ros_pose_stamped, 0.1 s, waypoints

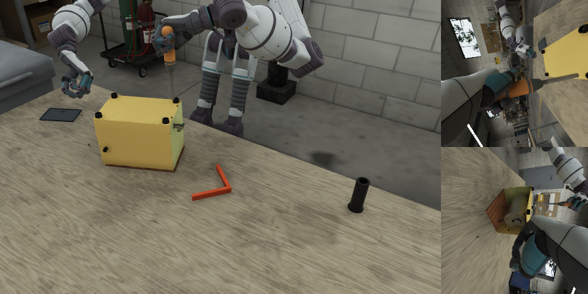R 781 -205 185, 78 14 -61, -18 98 0, 0, tips 24 50 134, 28 64 135, 9 55 88. L 808 212 440, 85 -27 -45, 28 96 -5, 0, tips 85 -117 98, 31 -39 87, 7 -40 73. Base. Camera 1609 870 856, -71 -39 -58, -48 88 0
right_pose: {position: {x: 0.7808, y: -0.2047, z: 0.1853}, orientation: {x: -0.081, y: 0.893, z: 0.039, w: 0.442}}
right_gripper: {position: 0.0000}
right_thumb: {thumb_x: 0.0245, thumb_y: 0.0502, thumb_z: 0.1336}
right_index: {index_x: 0.0283, index_y: 0.0638, index_z: 0.1350}
right_middle: {middle_x: 0.0086, middle_y: 0.0546, middle_z: 0.0883}
left_pose: {position: {x: 0.8076, y: 0.2121, z: 0.4395}, orientation: {x: 0.106, y: 0.845, z: -0.095, w: 0.515}}
left_gripper: {position: 0.0000}
left_thumb: {thumb_x: 0.0855, thumb_y: -0.1171, thumb_z: 0.0980}
left_index: {index_x: 0.0310, index_y: -0.0394, index_z: 0.0873}
left_middle: {middle_x: 0.0070, middle_y: -0.0403, middle_z: 0.0728}
base: {forward: 0.0000, left: 0.0000, turn_left: 0.000}

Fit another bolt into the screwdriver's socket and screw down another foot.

right_pose: {position: {x: 0.7810, y: -0.2052, z: 0.1854}, orientation: {x: -0.082, y: 0.893, z: 0.040, w: 0.441}}
right_gripper: {position: 0.0005}
right_thumb: {thumb_x: 0.0248, thumb_y: 0.0531, thumb_z: 0.1322}
right_index: {index_x: 0.0286, index_y: 0.0625, index_z: 0.1344}
right_middle: {middle_x: 0.0087, middle_y: 0.0547, middle_z: 0.0876}
left_pose: {position: {x: 0.8075, y: 0.2139, z: 0.4390}, orientation: {x: 0.108, y: 0.848, z: -0.092, w: 0.511}}
left_thumb: {thumb_x: 0.0837, thumb_y: -0.1176, thumb_z: 0.0988}
left_index: {index_x: 0.0313, index_y: -0.0401, index_z: 0.0817}
left_middle: {middle_x: 0.0077, middle_y: -0.0462, middle_z: 0.0702}
base: {forward: 0.0000, left: -0.0003, turn_left: 0.000}
